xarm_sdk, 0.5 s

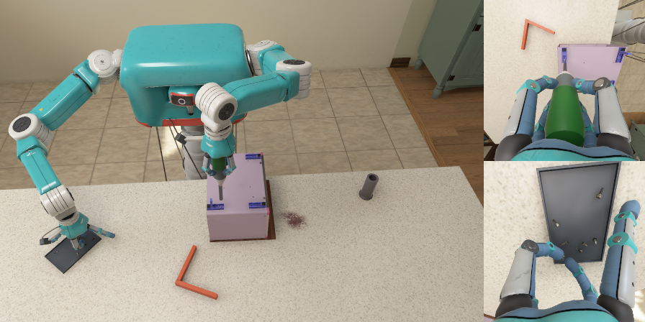R 536 -334 33, 0 0 -100, -100 -3 0, 8, tips 0 -11 111, 92 0 112, 0 11 111, -93 0 112. L 526 114 353, -1 -2 -100, -71 -70 2, 29, tips 0 23 122, 21 0 123, 0 -19 122, -21 0 122. Base. Camera 1139 148 1088, -65 2 -76, 5 100 -1
right.set_servo_cartesian([535.6, -333.8, 32.9, -179.8, 0.1, -88.1])
right.set_gripper_position(56)
right.move_thumb(0.0, -11.0, 110.9)
right.move_index(92.3, 0.0, 111.9)
right.move_middle(0.0, 10.8, 111.2)
right.move_ring(-92.7, 0.0, 111.6)
left.set_servo_cartesian([525.6, 113.7, 352.7, 178.9, -0.3, -45.4])
left.set_gripper_position(194)
left.move_thumb(0.0, 23.3, 122.0)
left.move_index(21.4, 0.0, 122.8)
left.move_middle(0.0, -18.8, 122.3)
left.move_ring(-21.3, 0.0, 122.4)
base.move(0.0, 0.0, 0.0)

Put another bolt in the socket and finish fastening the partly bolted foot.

right.set_servo_cartesian([537.2, -334.1, 27.6, -179.8, 0.1, -93.7])
right.move_thumb(0.0, -10.8, 111.5)
right.move_index(95.9, 0.0, 108.5)
right.move_ring(-95.7, 0.0, 108.6)
left.set_servo_cartesian([525.6, 113.8, 353.4, 178.9, -0.3, -45.3])
left.set_gripper_position(92)
left.move_thumb(0.0, 0.2, 108.9)
left.move_index(-17.6, -6.0, 92.8)
left.move_middle(-2.0, 18.6, 92.7)
left.move_ring(17.7, -6.0, 92.5)
